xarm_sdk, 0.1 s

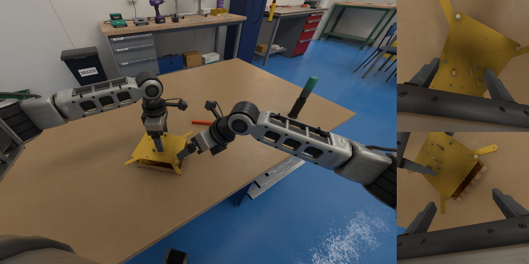R 411 104 111, 8 58 -81, 81 -51 -29, 108. L 443 232 96, 0 0 -100, -97 -25 0, 86. Base. Head 14 45. Camera 119 19 496, 69 17 -71, 24 -97 0
right.set_servo_cartesian([411.0, 103.7, 111.3, -160.2, -30.5, 47.0])
right.set_gripper_position(835)
left.set_servo_cartesian([443.2, 232.0, 96.4, -179.8, -0.1, -75.8])
left.set_gripper_position(662)
base.move(0.0, 0.0, 0.0)
head.move(13.7, 45.0)

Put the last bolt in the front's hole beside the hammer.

right.set_servo_cartesian([411.1, 103.7, 111.3, -160.2, -30.5, 47.0])
left.set_servo_cartesian([444.5, 231.2, 89.4, -179.8, -0.1, -75.7])
base.move(-0.1, 0.0, 0.0)
